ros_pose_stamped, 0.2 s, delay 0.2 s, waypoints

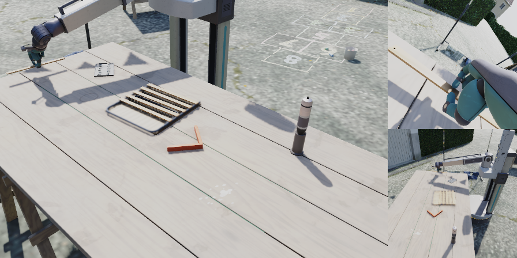R 813 -177 46, 1 -4 -100, -11 -99 4, 0, tips 18 35 104, 19 61 104, 7 32 71, -8 29 65, -17 31 58. Base. Camera 1544 1567 853, -61 -56 -56, -69 73 1
pose: {position: {x: 0.8128, y: -0.1768, z: 0.0457}, orientation: {x: 0.998, y: -0.056, z: 0.008, w: 0.021}}
gripper: {position: 0.0000}
thumb: {thumb_x: 0.0180, thumb_y: 0.0346, thumb_z: 0.1037}
index: {index_x: 0.0188, index_y: 0.0611, index_z: 0.1040}
middle: {middle_x: 0.0070, middle_y: 0.0324, middle_z: 0.0713}
ring: {ring_x: -0.0076, ring_y: 0.0293, ring_z: 0.0647}
little: {little_x: -0.0170, little_y: 0.0308, little_z: 0.0575}
base: {forward: 0.0000, left: 0.0000, turn_left: 0.000}

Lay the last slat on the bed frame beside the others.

pose: {position: {x: 0.8112, y: -0.1645, z: 0.0482}, orientation: {x: 0.998, y: -0.055, z: 0.003, w: 0.021}}
thumb: {thumb_x: 0.0174, thumb_y: 0.0362, thumb_z: 0.1023}
index: {index_x: 0.0190, index_y: 0.0576, index_z: 0.1022}
middle: {middle_x: 0.0069, middle_y: 0.0326, middle_z: 0.0720}
ring: {ring_x: -0.0080, ring_y: 0.0287, ring_z: 0.0641}
little: {little_x: -0.0165, little_y: 0.0308, little_z: 0.0582}
base: {forward: 0.0000, left: -0.0002, turn_left: 0.000}
